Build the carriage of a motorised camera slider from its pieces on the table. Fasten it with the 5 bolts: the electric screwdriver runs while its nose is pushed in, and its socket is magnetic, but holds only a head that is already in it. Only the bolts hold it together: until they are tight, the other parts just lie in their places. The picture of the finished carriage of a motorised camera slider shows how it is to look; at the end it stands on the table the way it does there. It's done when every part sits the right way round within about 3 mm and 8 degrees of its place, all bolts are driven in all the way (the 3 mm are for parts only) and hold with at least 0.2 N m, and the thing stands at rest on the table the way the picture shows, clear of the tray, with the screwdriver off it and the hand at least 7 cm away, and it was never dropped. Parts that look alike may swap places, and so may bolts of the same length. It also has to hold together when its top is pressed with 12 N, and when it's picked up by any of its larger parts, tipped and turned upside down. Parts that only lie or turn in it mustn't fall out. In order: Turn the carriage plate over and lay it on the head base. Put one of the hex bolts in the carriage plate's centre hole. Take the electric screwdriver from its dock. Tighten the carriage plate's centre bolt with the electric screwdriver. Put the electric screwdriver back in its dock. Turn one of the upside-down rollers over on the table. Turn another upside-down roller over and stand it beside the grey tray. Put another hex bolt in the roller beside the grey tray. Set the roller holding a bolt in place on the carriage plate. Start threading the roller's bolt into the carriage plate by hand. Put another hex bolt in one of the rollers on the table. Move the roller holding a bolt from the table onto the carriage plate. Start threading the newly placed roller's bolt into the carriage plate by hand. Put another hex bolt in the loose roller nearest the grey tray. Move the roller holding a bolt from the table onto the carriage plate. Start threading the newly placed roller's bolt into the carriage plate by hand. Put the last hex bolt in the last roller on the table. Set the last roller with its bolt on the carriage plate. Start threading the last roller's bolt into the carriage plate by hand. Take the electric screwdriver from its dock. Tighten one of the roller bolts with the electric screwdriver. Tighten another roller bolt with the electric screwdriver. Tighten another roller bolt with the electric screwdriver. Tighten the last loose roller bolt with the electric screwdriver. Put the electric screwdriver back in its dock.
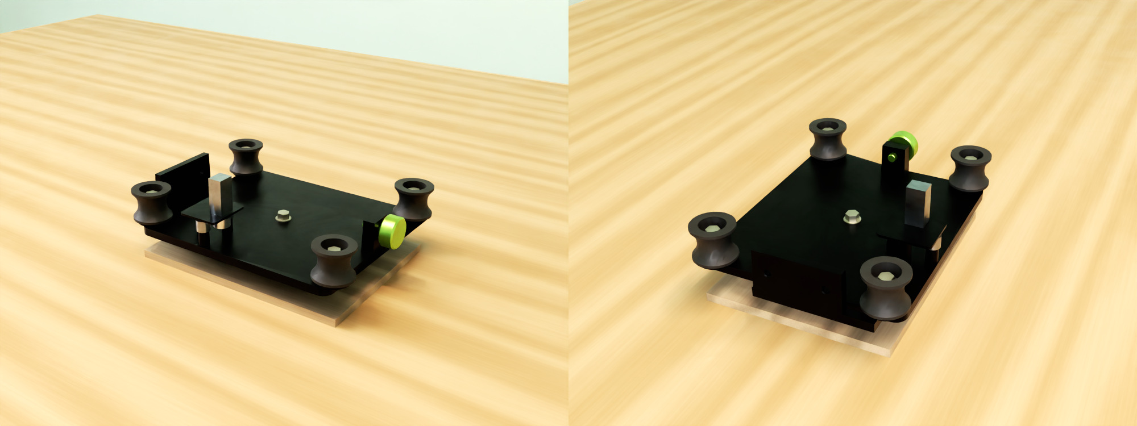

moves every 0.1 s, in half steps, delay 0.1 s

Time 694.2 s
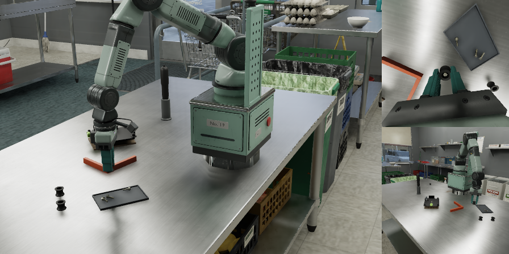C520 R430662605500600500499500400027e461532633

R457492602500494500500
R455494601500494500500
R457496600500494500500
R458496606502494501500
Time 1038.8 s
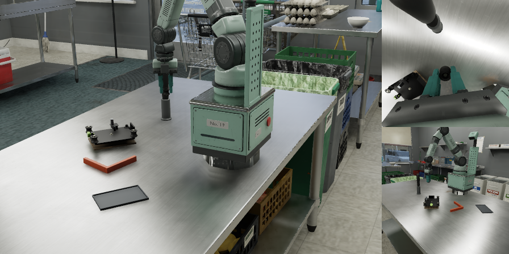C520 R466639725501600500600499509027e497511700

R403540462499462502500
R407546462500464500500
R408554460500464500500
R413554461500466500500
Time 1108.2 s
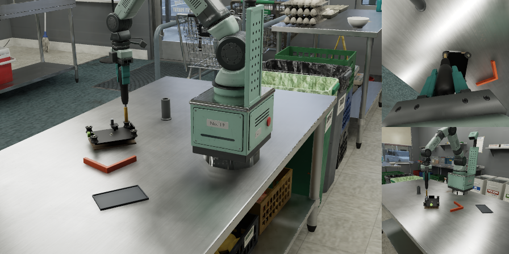C520 R431624712500600500546500411034e480511676

R500496500500586500500
R500496500500562500500
R499496502500566500500e486506477
R499496502500588500500
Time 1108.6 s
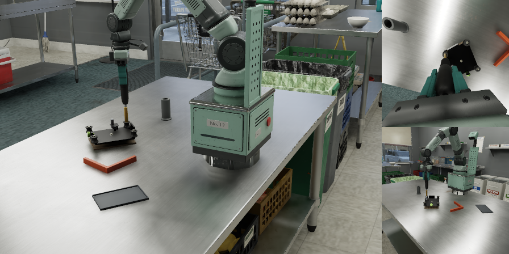C520 R431624712500600500492500400034e478512672

R500498500500586500500
R502500501500564500500
R502502501500532500500
R502504501
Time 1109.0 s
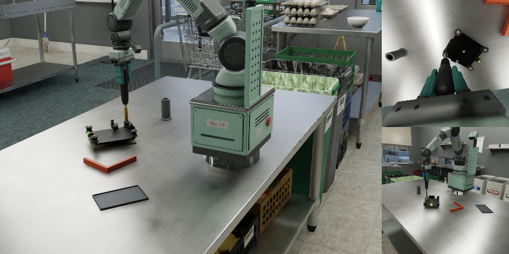C520 R431624712500600500449500414034e476513668

R500506500
R501508498
R500508500
R500508500500500500500
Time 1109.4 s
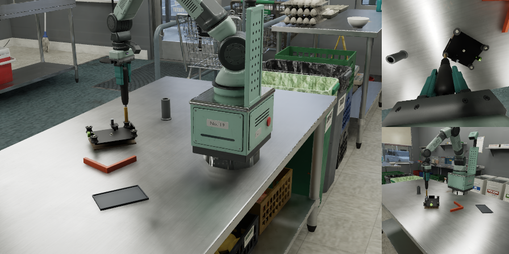C520 R431624712500600500448500415034e475513668

R500508500
hold
hold
hold
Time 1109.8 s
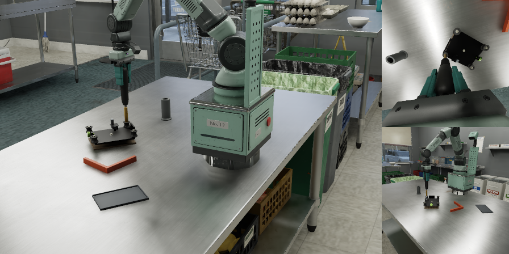C520 R431624712500600500447500415034e475513668

hold
hold
hold
hold
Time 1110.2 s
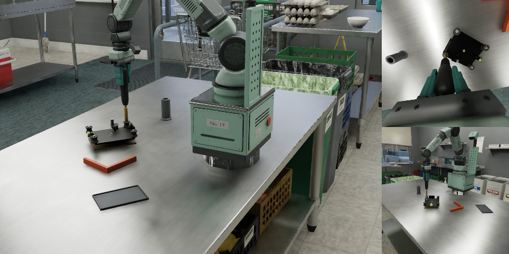C520 R431624712500600500447500415034e475513668

hold
R500506500
R501510498
R499514496
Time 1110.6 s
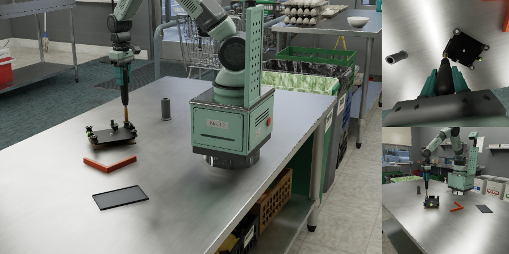C520 R431625712500600500447500415034e475513668

R498516493
R497514491
R497516489
R497516489
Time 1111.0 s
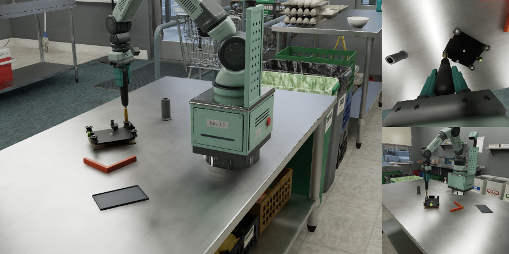C520 R430625711501600502447502415034e474514667

R498518491
R498518491
hold
R498518491
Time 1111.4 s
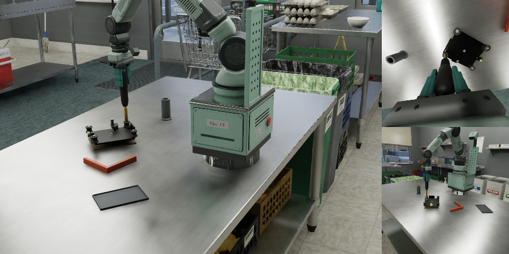C520 R430626711501600503447503415034e474514666

hold
R500520494
hold
hold
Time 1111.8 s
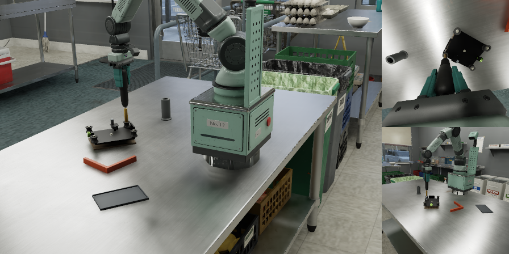C520 R430626711501600502447503415034e474514667

R498518491
hold
hold
hold
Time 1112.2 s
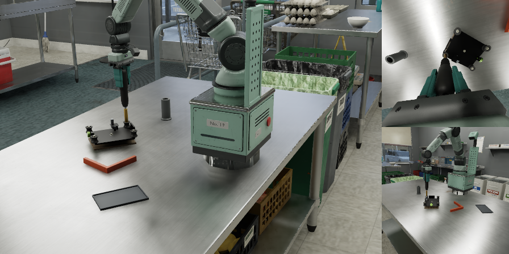C520 R430626711501600502448503415034e474514667

hold
hold
Re514496544
hold
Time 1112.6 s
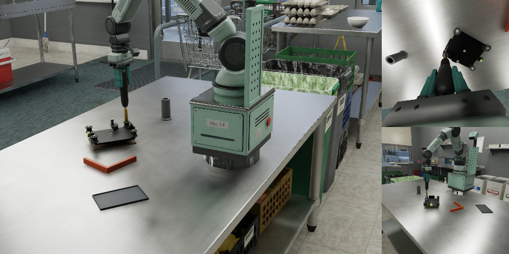C520 R430626711502600503447503415034e475514668

hold
R499516496
R503516503
R504500507
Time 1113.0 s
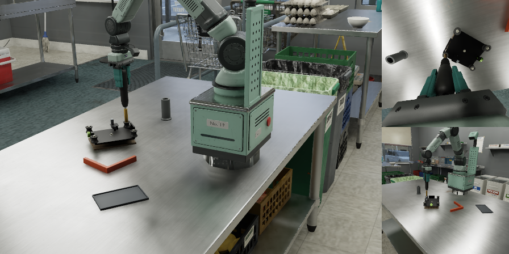C520 R430626711501600502448502415034e476513671

R503458505
R499430502
R499446502
R502480501
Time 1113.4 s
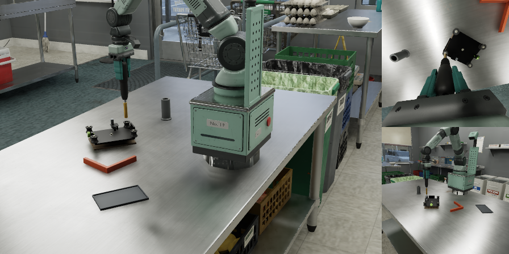C520 R430616712500600500448500415034e481509671

hold
hold
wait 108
R503496490
R506494475
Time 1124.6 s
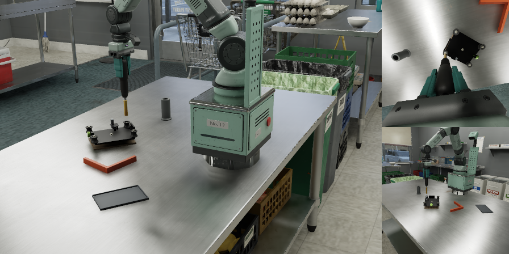C520 R431616711500600500448500415034e482509670

R514494452
R524494428
R530494413
R531494409
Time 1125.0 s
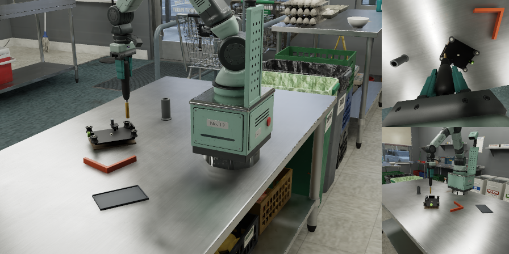C520 R435616698500600501448500415034e487504664

R526500426
R515512457
R506516479
hold
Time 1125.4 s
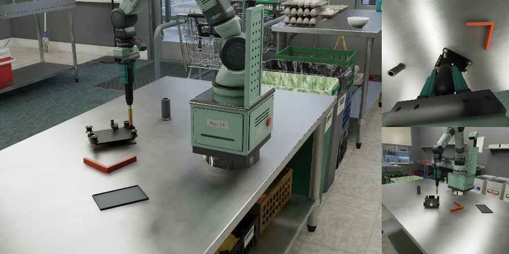C520 R438618688500600500448500415034e490502660

R501500498
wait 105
R500500500
R505502497
R507506496
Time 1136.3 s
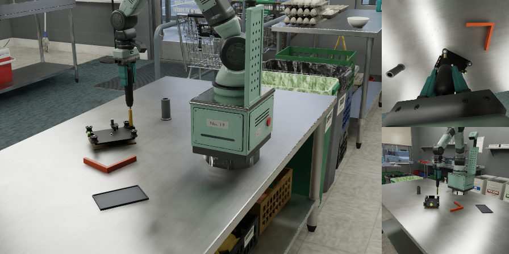C520 R439618687500600500448500415034e490502660

R507506496
R505508497
R505508497
R505508497
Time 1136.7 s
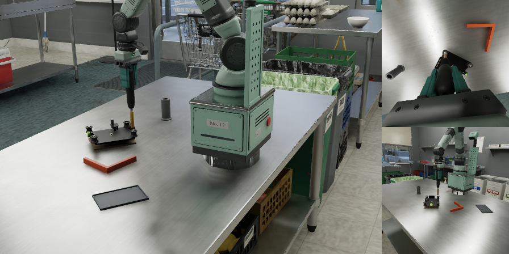C520 R440620686500600500448500415034e490502660

R503508497
R502508499
R500506500
R500504500500504500500
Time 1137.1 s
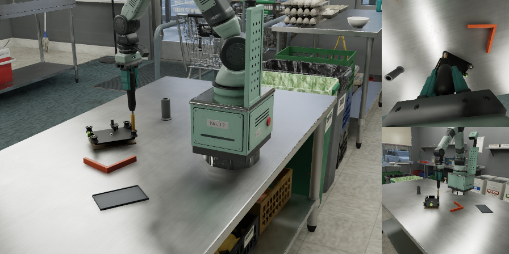C520 R441622686500600500448500415034e489503660

R500502500500518500500
R502504501500538500500
R502504501500570500500
R502504501500598500500
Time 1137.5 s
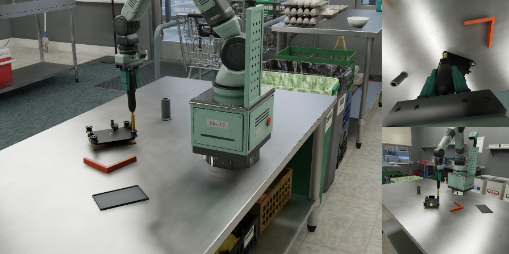C520 R441623686500600500427500432034e488503658

R501502498500612500500
R500504500500616500500e482512461
R500502500500618500500
R500498500500604500500
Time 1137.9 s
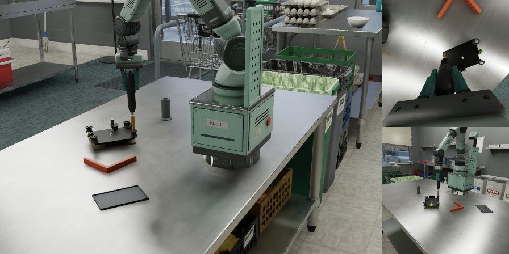C520 R441623686500600500400500506034e484505651

R501498498500564500500
R502500501500526500500
R502502501
R502504501
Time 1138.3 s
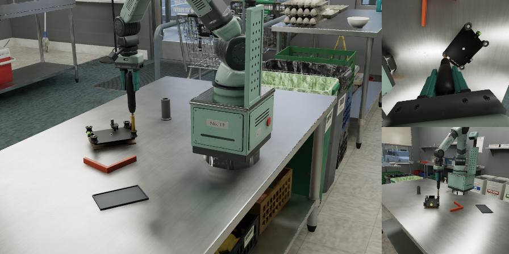C520 R441623686500600500406500534034e484506648

R500506500
R500508500
R500508500
R500508500
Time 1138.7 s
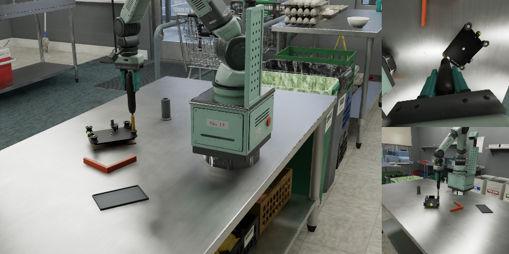C520 R441624686500600500406500534034e483507648

hold
hold
hold
hold
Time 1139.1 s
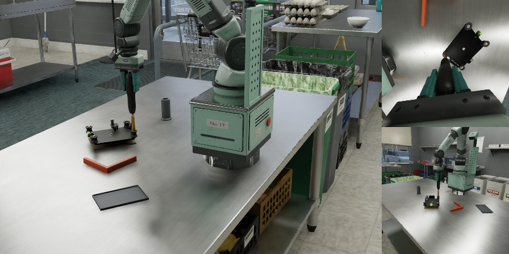C520 R441624686500600500406500534034e483507648

hold
hold
hold
hold
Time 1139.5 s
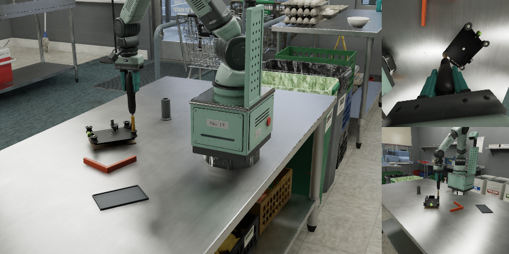C520 R441624686500600500406500534034e483507648

hold
R500506500
R500510500
R498512499
